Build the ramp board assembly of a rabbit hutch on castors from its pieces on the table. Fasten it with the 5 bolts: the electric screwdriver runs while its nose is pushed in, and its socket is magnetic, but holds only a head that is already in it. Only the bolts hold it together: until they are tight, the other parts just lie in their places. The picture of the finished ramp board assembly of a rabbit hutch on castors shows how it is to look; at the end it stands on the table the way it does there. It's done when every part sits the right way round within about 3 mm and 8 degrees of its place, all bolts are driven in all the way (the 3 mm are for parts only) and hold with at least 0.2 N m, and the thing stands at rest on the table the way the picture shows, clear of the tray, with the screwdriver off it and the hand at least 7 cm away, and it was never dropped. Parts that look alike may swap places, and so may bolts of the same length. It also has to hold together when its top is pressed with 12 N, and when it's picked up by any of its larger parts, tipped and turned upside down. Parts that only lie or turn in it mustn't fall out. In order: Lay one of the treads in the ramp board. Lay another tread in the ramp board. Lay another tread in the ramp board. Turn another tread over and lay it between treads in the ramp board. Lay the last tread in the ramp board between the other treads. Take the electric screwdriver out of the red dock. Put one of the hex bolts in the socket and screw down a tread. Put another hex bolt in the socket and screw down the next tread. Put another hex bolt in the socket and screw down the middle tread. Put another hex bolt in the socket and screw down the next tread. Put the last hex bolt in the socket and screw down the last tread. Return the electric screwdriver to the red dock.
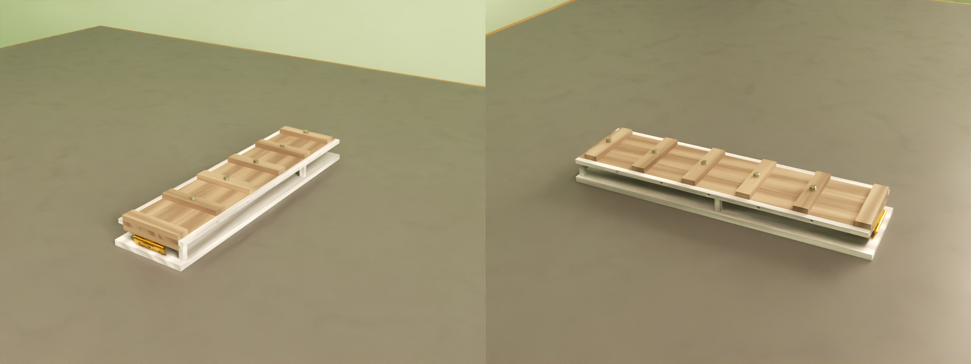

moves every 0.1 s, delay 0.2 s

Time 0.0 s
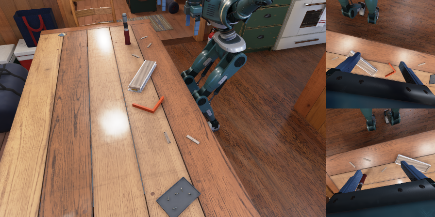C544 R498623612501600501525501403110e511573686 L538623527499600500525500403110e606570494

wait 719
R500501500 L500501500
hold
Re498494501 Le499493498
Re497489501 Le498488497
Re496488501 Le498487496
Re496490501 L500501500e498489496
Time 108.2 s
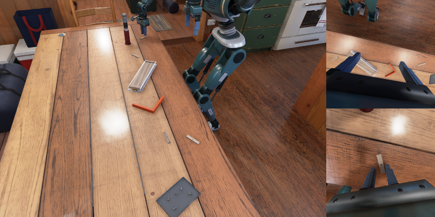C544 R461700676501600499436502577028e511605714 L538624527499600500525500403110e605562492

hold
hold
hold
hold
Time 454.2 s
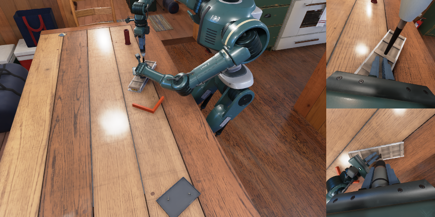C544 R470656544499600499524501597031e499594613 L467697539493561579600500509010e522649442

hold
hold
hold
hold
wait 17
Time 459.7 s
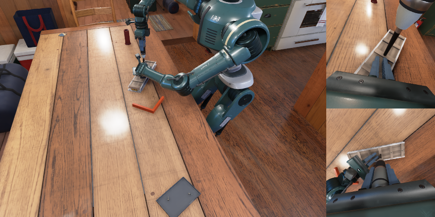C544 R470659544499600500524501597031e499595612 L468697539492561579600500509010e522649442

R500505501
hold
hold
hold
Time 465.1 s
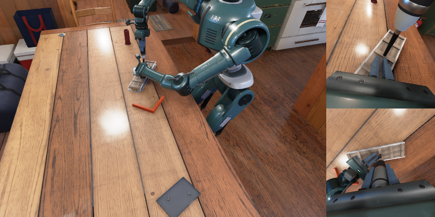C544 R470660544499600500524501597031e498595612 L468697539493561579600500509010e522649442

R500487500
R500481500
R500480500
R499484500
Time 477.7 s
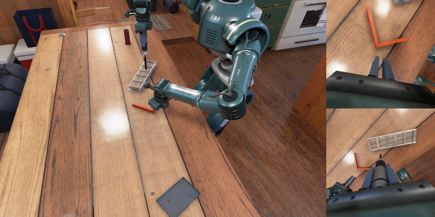C544 R475637515499600499524501597031e487580589 L495690445491592539577482561011e557622380

L515500448492493494500e523486491
L515501447492492494500
L516500447493492494500
L516500447493492494500
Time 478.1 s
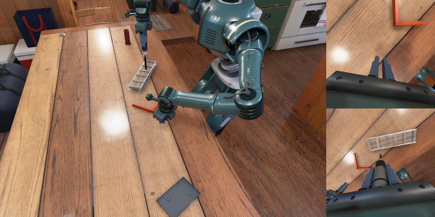C544 R475638515499600499524501597031e487581589 L502690423496596528568482571011e568616375

L516500449492492494500
L516500450492492494500
L516499448493492494500
L516500449493492494500
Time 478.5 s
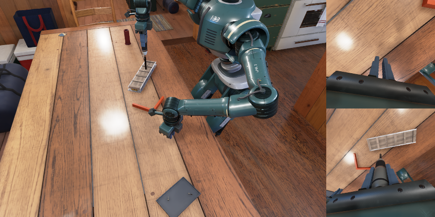C544 R475637515499600499524501597031e487581589 L509690400502599517557485581011e577613373

L516500449493492494500
L516499449492492494500
L517499448492492494500
L517499447493492494500e501495500
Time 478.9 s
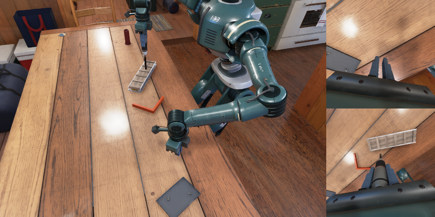C544 R475637515499600499524501597031e487581589 L516690377509599508545489588011e583612373

L517499448493492494500
L515501451493493494500
L515506453493493495500
L512513462494494496500
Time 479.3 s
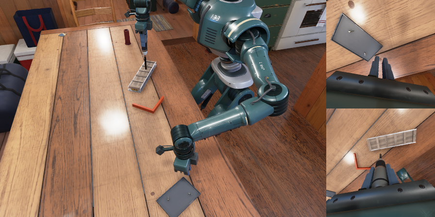C544 R475637515499600499524501597031e487580589 L524689355518598499534495594011e583610373

L507525479
L502530493498499499500
L500524499
L500516500
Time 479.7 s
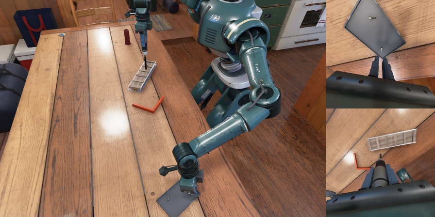C544 R475637515499600499524501597031e487580589 L528697342523597495527499596011e579613373

L500510500
L500508501
hold
hold
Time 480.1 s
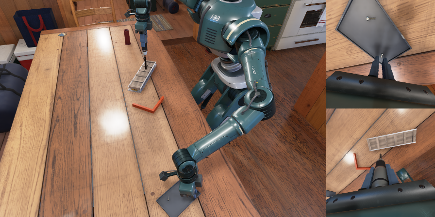C544 R475637515499600499524501597031e487580589 L528704341523597494527500596011e576616374

hold
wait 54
L499501500
L499502500
hold
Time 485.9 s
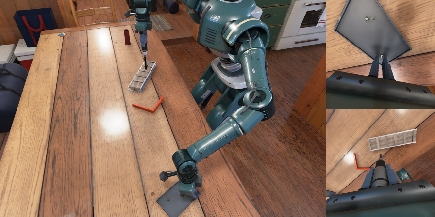C544 R475637515499600499524501597031e487580589 L528704341523597494527500596011e576616374

L500501500
L500501500500500500497
hold
L500501500500500500497
L500501500500500500497
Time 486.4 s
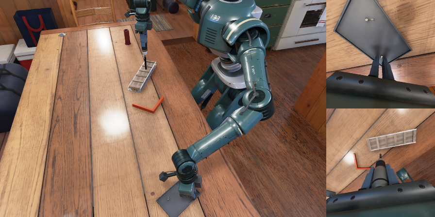C544 R475637515499600499524501597031e487580589 L528705341523597493527500596006e576617374

hold
hold
hold
hold
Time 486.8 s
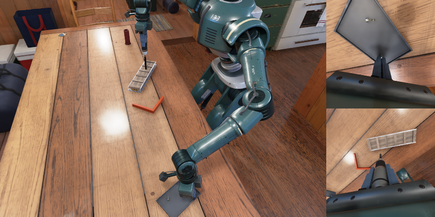C544 R475637515499600499524501597031e487580589 L528705341523597493527500596002e575617374

L500501500500500500504
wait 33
R500499499500499500500 L500497500
R500499500500497500500 L500489500
R501499500500495500500 L499478502501500500500
R502499501500492500500 L498468507502501501500
R502499501500489500500 L494468517504503503500
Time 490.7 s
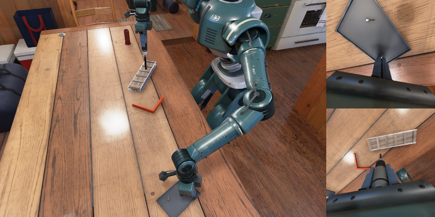C544 R475637514499600499522501598031e487580589 L528703341523597493527500596002e576616374

R502499501500487500500 L489479533507506505500
R502499500500485500500 L485490545509508506500
R502499500500484499500 L483497550510509507500
R502499501500483499500 L483499552511509508500
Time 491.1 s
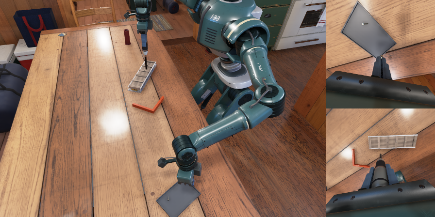C544 R476637515499600499507501600031e487581589 L525691349518598498532496595002e582611373

R502499501500485500500 L484500552511509508500
R502499500500487501500 L484500552511509508500
R502499500500490500500 L484500552511509508500e496499500
R502499500500493500500 L484500552511509508500
